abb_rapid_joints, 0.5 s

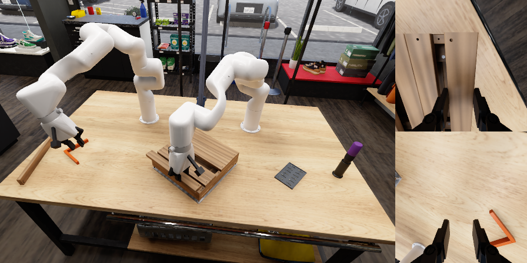R joints 12 22 -44 103 26 77 -59, 524 -507 178, -9 27 -96, 29 -91 -28, 36. L joints 37 39 -6 77 4 65 86, 599 -19 141, 0 0 -100, 82 -57 0, 37. Camera 1147 87 807, -78 -7 -63, -11 99 3
T_ROB_R: MoveAbsJ [12.3,21.8,-44.4,102.6,26.4,76.8,-59.0], vmax, fine, tool0;
T_ROB_R: g_MoveTo 35.7;
T_ROB_L: MoveAbsJ [36.8,38.5,-5.6,76.9,4.0,64.7,86.2], vmax, fine, tool0;
T_ROB_L: g_MoveTo 37.0;

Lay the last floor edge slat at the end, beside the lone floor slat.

T_ROB_R: MoveAbsJ [1.2,33.9,-45.3,91.7,29.8,73.0,-66.0], vmax, fine, tool0;
T_ROB_L: MoveAbsJ [36.7,38.5,-5.5,76.8,4.1,64.8,86.1], vmax, fine, tool0;
T_ROB_L: g_MoveTo 0.0;
